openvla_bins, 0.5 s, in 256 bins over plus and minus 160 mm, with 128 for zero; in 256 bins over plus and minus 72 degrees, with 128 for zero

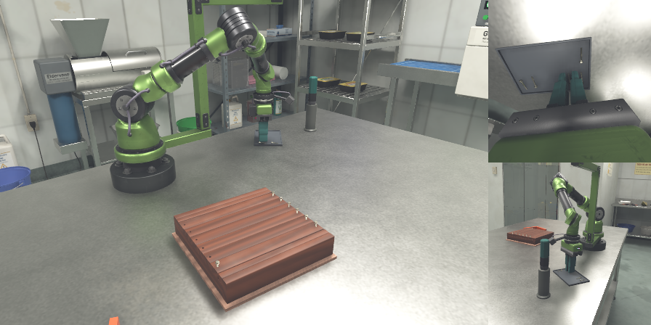R 65 -88 1197, 2 91 41, 3 41 -91, 11. Camera 432, -2 -91 -41

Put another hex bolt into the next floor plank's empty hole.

128 130 129 128 128 128 0
